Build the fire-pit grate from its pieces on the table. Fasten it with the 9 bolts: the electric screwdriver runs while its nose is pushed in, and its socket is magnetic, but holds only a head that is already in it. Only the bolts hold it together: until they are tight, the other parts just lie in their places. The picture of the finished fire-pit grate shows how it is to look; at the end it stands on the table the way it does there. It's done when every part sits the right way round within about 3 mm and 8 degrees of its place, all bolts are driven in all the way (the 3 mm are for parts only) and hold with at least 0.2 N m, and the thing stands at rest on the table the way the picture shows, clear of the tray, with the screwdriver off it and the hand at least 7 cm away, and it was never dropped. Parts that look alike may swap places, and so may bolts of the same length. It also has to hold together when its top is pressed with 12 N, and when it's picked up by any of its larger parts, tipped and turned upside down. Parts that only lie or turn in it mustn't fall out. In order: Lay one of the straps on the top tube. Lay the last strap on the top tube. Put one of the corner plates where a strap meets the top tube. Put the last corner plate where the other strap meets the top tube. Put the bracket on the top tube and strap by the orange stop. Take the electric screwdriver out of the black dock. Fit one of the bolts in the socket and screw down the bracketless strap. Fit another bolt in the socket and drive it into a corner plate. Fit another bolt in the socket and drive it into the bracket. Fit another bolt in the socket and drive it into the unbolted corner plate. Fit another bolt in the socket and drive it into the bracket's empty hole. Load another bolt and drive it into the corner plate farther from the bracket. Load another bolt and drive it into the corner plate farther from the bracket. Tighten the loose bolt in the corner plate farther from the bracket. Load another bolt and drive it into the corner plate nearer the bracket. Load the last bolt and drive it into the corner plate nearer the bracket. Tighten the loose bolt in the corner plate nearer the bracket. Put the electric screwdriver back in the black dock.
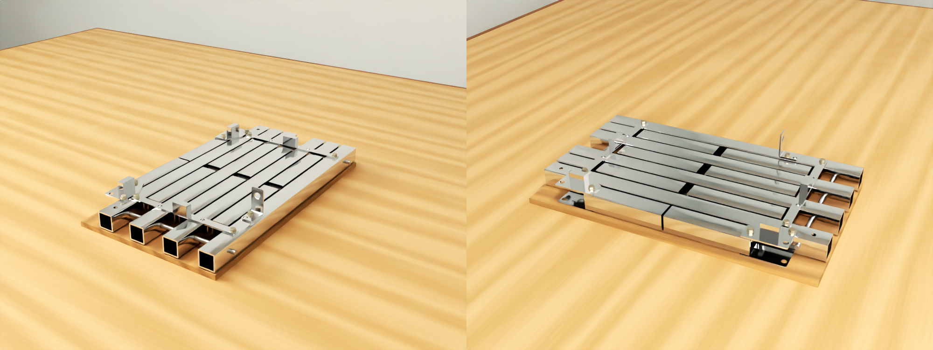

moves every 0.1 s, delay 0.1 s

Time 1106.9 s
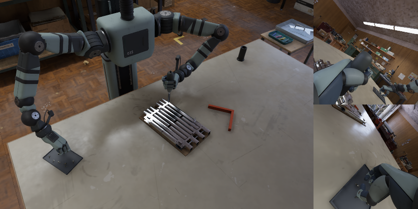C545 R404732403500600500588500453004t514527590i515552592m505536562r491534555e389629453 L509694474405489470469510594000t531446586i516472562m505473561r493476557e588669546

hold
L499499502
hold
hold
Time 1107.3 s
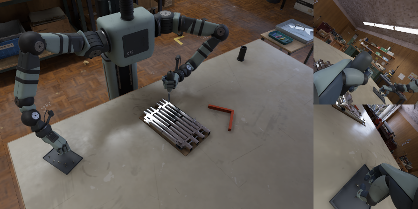C545 R404732403499600500588501453004t514527590i515552592m505536562r491534555e389629453 L509694474405489470469510594000t531446586i516472562m505473561r493476557e588669546

hold
L500500502
hold
hold
hold
Lr498489486
hold
hold
Lr499489486
hold
hold
hold
hold
hold
hold
Lr500489486
hold
hold
hold
hold
hold
hold
hold
Lm501490486r499489486
hold
hold
hold
hold
hold
hold
Lm500491485
hold
hold
hold
hold
hold
hold
hold
hold
hold
Lm500490485
hold
hold
hold
Lr498489485
hold
hold
hold
hold
Lr499489486
hold
hold
hold
Lr500489486
hold
hold
hold
hold
hold
hold
hold
hold
hold
hold
hold
hold
hold
hold
hold
Lr499489485
hold
hold
hold
hold
hold
hold
hold
hold
hold
hold
hold
hold
hold
hold
hold
Lr498489486
hold
hold
hold
Lr499489486
hold
hold
hold
Lr500489486
hold
hold
hold
hold
hold
hold
hold
hold
hold
hold
Lm500491485
hold
hold
Lr499489486
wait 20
Lr498489485
hold
hold
hold
hold
Lr499489486
hold
hold
Lr500489486
hold
L500501501
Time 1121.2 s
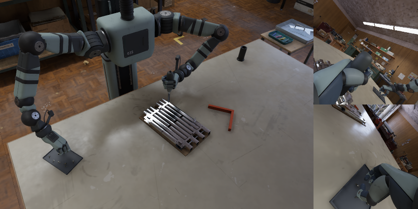C545 R404732403499600500588501453004t514527590i515552592m505536562r491534555e389629453 L509694474405489470469510594000t531446586i516472562m504473561r493476557e588669546

L500504501m501490485
L500505501
L501506501
hold
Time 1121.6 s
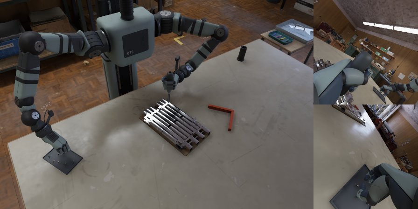C545 R404732403500600500588500453004t514527590i515552592m505536562r491534555e389629453 L509695474405490470469511594000t531446586i516472562m505473561r493476557e588670546

hold
hold
L501504502
hold
